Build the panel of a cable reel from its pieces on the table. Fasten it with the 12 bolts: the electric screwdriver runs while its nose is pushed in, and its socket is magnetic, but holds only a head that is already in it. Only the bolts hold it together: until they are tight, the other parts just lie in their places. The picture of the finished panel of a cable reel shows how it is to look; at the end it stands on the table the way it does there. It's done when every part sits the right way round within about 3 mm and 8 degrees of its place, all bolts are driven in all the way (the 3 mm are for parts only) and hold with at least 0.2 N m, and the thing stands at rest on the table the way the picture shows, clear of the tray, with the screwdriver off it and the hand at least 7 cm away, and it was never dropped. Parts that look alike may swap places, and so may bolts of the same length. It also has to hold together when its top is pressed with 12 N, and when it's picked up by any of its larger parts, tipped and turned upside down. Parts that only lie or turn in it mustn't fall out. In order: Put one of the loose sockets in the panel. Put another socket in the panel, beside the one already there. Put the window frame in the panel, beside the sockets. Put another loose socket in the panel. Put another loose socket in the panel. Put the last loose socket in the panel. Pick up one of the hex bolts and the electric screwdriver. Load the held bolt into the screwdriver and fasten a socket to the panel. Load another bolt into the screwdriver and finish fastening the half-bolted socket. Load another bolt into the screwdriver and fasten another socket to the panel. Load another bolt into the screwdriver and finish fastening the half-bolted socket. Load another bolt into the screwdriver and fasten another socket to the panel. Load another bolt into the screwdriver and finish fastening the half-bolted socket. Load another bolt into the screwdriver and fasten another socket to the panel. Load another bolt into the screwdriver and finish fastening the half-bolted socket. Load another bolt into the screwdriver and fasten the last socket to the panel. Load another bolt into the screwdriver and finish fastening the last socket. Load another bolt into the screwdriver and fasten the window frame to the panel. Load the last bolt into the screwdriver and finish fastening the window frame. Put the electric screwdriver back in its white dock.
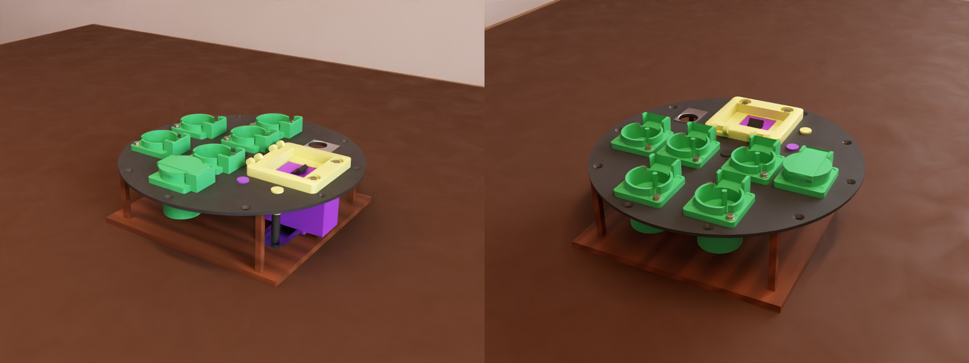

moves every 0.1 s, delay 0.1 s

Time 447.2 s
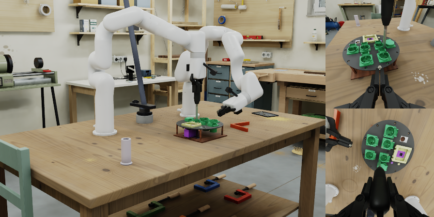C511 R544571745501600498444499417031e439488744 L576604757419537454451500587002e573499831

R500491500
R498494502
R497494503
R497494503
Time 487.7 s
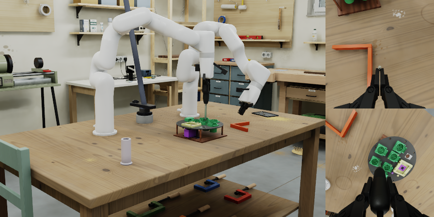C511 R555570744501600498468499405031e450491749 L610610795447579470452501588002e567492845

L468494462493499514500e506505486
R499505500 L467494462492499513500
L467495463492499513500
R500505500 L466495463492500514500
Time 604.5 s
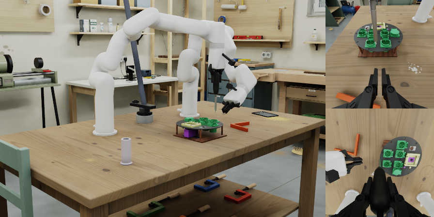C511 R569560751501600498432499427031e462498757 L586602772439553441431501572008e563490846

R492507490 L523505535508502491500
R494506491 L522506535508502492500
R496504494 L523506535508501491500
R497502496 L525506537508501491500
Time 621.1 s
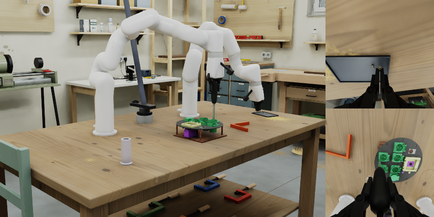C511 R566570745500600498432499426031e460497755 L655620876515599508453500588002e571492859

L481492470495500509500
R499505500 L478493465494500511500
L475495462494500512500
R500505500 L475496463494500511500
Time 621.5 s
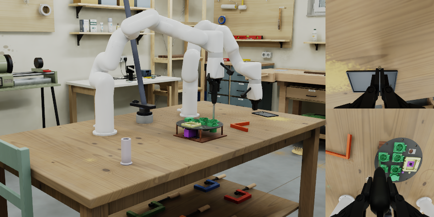C511 R566570745500600498432499426031e460497755 L646616863502600501453500588002e565490858

L475497463494500511500
R499505501 L475496461494500512500
R499505500 L474496460494500512500
L475495462494499511500
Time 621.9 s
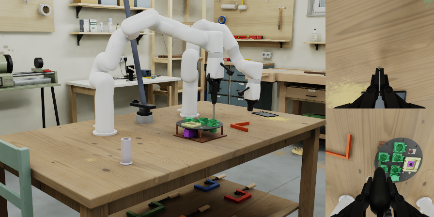C511 R566570745500600498432499426031e460497755 L635615846485599493453500588002e561489857

L475496462493500511500
L475496461493500512500
R500506501 L475496462493500512500
L475496462493500511500
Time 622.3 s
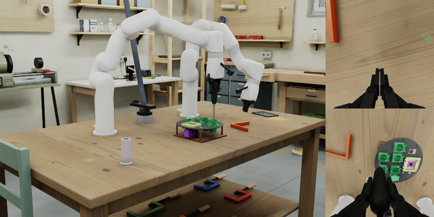C511 R566571745500600498432499426031e460497755 L624613830470594484453500588002e560489855

L476495461494499511500
R499505500 L476495461494499512500
L476495462493500511500
L475495462493500511500
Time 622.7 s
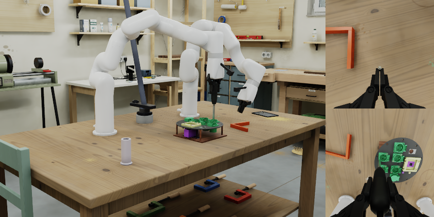C511 R566571745500600498432499426031e460497755 L613611814455586476452500588002e561489853

R500506500 L477495462494500511500
L476496463494499512500
L475497463493499512500
L476496463493499511500
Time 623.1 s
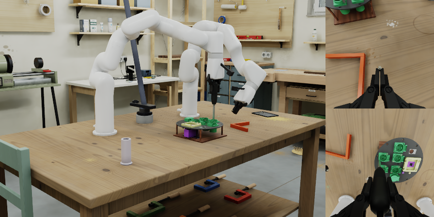C511 R566571745500600498432499426031e460497755 L603609798442575469452499588002e565491849

L475496462493500511500
L475495461493500511500
R499506500 L477495463494499511500
L477495463494499511500
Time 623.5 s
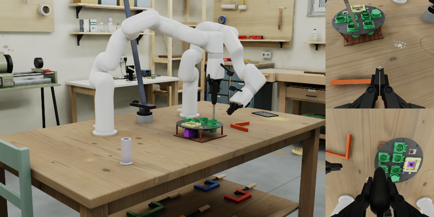C511 R566571745500600498432499426031e460497755 L592607781430561462452500588002e569493845

L477495462493499510500
L477496462493499510500
L479495466494500510500
R500506500 L482496473496500508500
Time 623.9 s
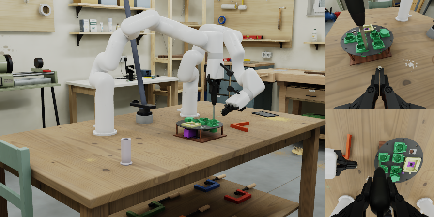C511 R566571745500600498432499426031e460497755 L582605765422546457452500587002e575496840

L487497480497499506500
R499506500 L490498486497499504500
L497500493498499502500
L499500497
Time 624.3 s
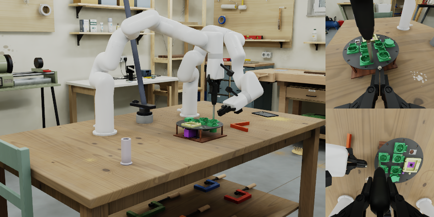C511 R566572745500600498433499426031e460497755 L576603757419538454451500587002e578499837

hold
hold
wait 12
R500505500
R500503499
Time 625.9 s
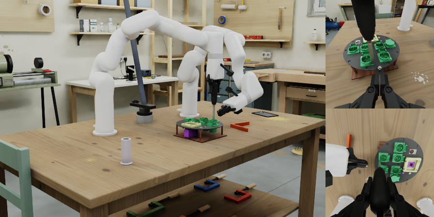C511 R566572745500600498432499426031e460497755 L576603757419537454451500587002e578499836

R500502500
R499500500
R500499500499499500500
R500499500500497500500
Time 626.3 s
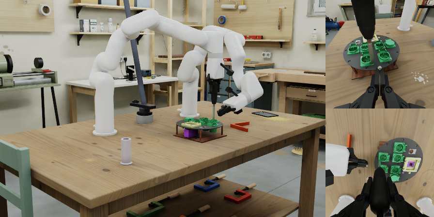C511 R566571745500600498433499426031e460497755 L576603757419537454451500587002e578499836

R500498499500497500500
R500497500
R500494500499499500500
R500491500
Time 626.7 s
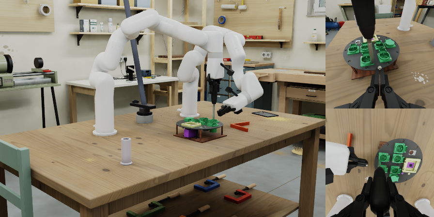C511 R566571745500600498435499424031e460496755 L576603757419537454451500587002e578499836

R500490500
R499492502
R497495503
R497495503
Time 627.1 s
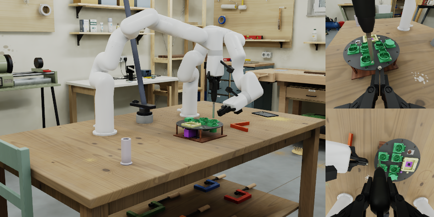C511 R566568745500600498435498424031e459496754 L576603757419537454451500587002e578499836

hold
hold
R500499500
hold
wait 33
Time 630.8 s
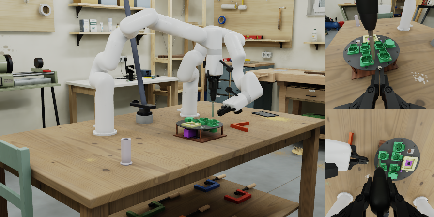C511 R565567746500600498435498424031e458496754 L576603757419537454451500587002e578499836

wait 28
R500498501
R500496501
R501493502500501500500
R503490504500503500500
R504488507500504500500
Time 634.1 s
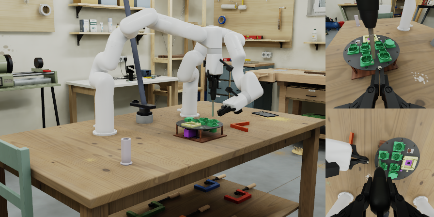C511 R565565746500600498435499424031e458496754 L576603757419537454451500587002e578499836

R506487511500505500500
R507487513500507500500
R508488515500508500500
R509489513500508500500
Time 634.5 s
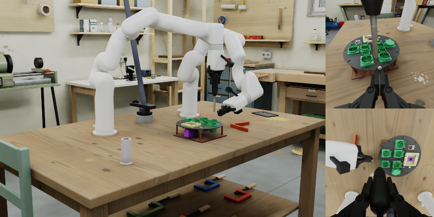C511 R567560750500600498429499430031e461497756 L576603757419537454451500587002e578499836

R508490512500507500500
R506493510500506500500
R505494507501504500500
R503496504
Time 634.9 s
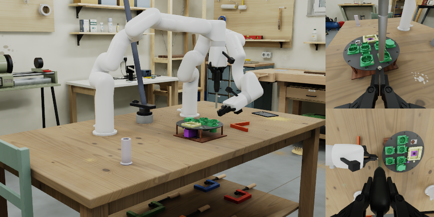C511 R571556755500600498422499438031e464500758 L576603757419537454451500587002e578499836

R501498501500501500500
hold
R500499501
hold
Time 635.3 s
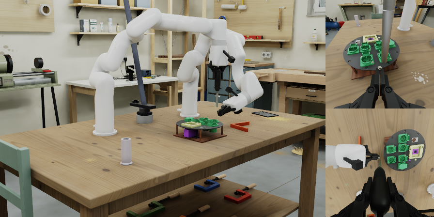C511 R572555757500600498420499439031e465500758 L576603757419537454451500587002e578499836

hold
hold
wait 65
R501500499
R502503498
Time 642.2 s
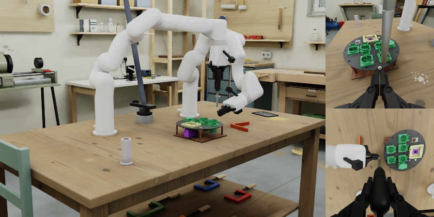C511 R572556757500600498420499439031e465500758 L576603757419537454451500587002e578499836

R503506498
R503507498
R503506498
R501504498
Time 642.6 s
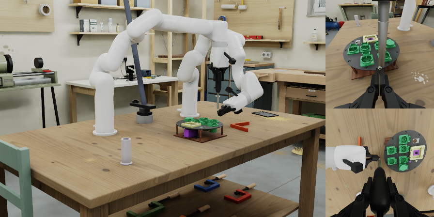C511 R573558756500600498421499439031e466501758 L576603757419537454451500587002e578499836

R500503499500499500500
R500502500500497500500
R500501500500496500500 L500499500
hold
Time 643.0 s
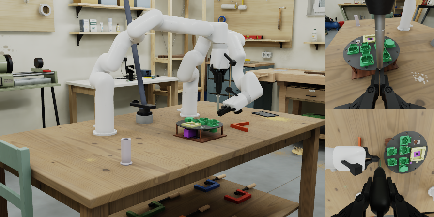C511 R573560755500600498422499438031e466501758 L576603757419537454451500587002e578499836

R500500500500501500500 L500499500
R501500500500505500500
R500500500500507500500
R500500501500506500500
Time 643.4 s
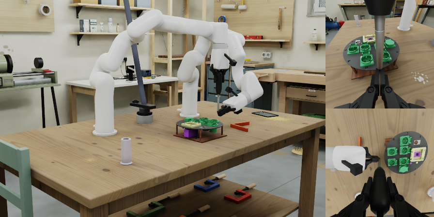C511 R573560755500600498421499439031e467501758 L576603757419537454451500587002e578499836

hold
R500500500500499500500
R500500500500496500500
R500501500
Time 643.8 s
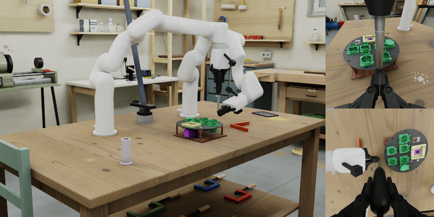C511 R573560756500600498418499443031e467501758 L576603757419537454451500587002e578499836

R500501500500498500500
R500501500
hold
hold
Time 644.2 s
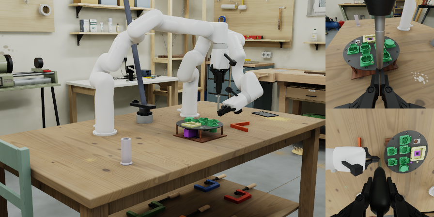C511 R573560756500600498420499440031e467501758 L576603757419537454451500587002e578499836

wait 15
R500500500500499500500
R500500499500497500500
R500500499500495500500
R500500499500494500500
R500500500500493500500
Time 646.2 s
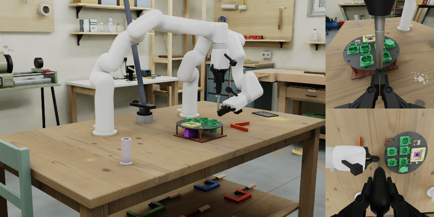C511 R573560755500600498423499436031e467501758 L576603757419537454451500587002e578499836

R501500500500494500500
R501500501500495500500e500501504
R501500501499498500500
R500500502499502499500
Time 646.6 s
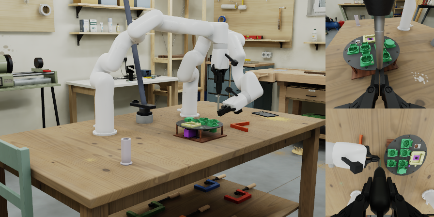C511 R573560755500600499429499430031e467502758 L576603757419537454451500587002e578499836

R499500500500505499500
R499500499501507500500
R500500499500507500500
R500500500500507500500
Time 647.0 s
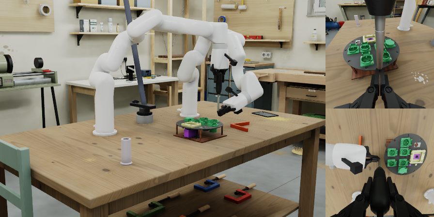C511 R573560755500600498425499434031e466501759 L576603757419537454451500587002e578499836

R500499500500507500500
R500499499500507500500
R500499499500507500500
R501499499500507500500
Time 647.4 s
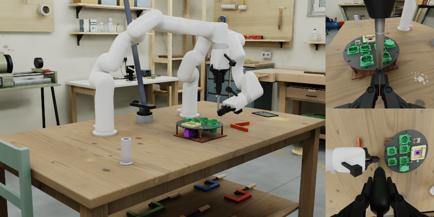C511 R573560755500600498418499442031e467502759 L576603757419537454451500587002e578499836

R501499499500507500500
R501499500499506500500
R500499501499502500500
R500499501500498500500
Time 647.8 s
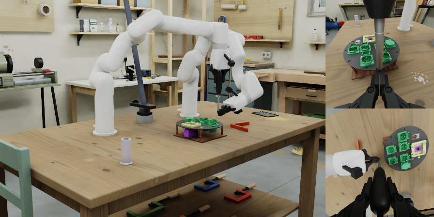C511 R573560755500600498413499451031e467502759 L576603757419537454451500587002e578499836

R499499501500495499500
R499499501500494499500
R499499500500493500500
R500499499500493500500
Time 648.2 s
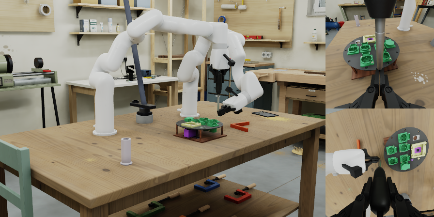C511 R573560756500600498416499446031e466501759 L576603757419537454451500587002e578499836

R500499499500495500500
R500500500
R500500500500499500500
hold
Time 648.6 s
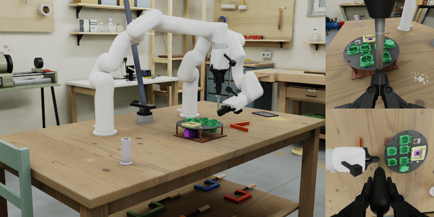C511 R573560755500600498420499440031e466501759 L576603757419537454451500587002e578499836

hold
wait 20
L500500500500500500514
L500500500500500500503
hold
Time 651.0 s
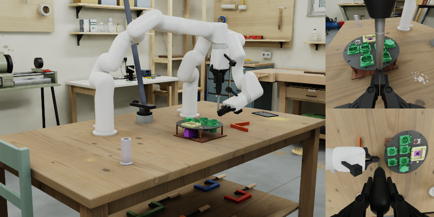C511 R573560755500600498420499440031e466501759 L576603757419537454451500587005e578499836

hold
hold
hold
hold
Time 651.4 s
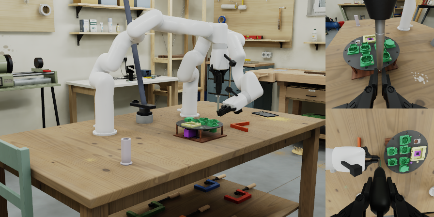C511 R573560755500600498420499440031e466501759 L576603757419537454451500587008e578499836

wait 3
R500499499
R499497499 L502499501
R498496498 L504498503
R497494498 L508497505
R496494496 L509497507501499501500
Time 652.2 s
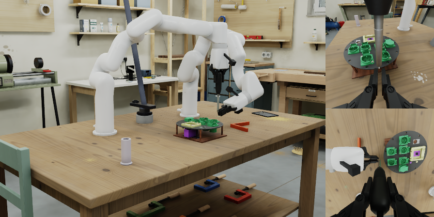C511 R572559755500600498420499440031e466501758 L577603758419537454451500587008e578499837

R496494492 L512497512503496502500
R495496487 L516498517506492503500
R494500481 L520500522509488504500
R494502477 L521502527511485506500
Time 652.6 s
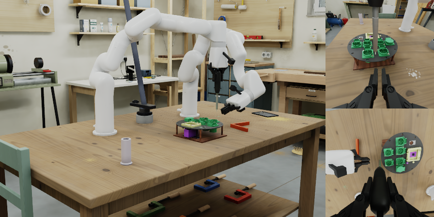C511 R570558751500600498420499440031e464499757 L583602764422538450444493582008e578498839

R493503473 L523504532513482507500
R492504472 L523504535515480508500
R493504470 L524504537515479508500
R493504470 L524505537515480508500
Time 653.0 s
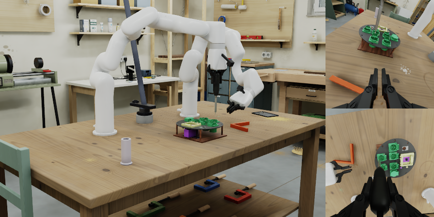C511 R567559739500600498420499440031e461497754 L594603778434542438426471560008e574495845

R493505471 L524505537516480508500
R493504469 L524505537516479508500
R493504470 L524505536515479508500
R493504472 L524506536515479508500
